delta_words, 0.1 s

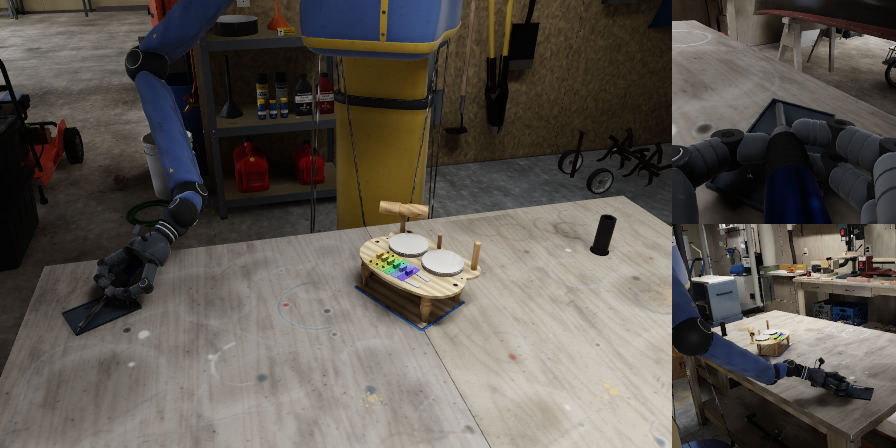R -516 759 1002, -49 36 -79, -86 -3 52, 12, tips 0 -19 157, 15 15 159, -15 15 160. Base. Camera 793, 0 50 87, 100 0 0

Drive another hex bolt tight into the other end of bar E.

R down 2 tipaway 0 close 11t500515492i500485492m500487493 B500500500
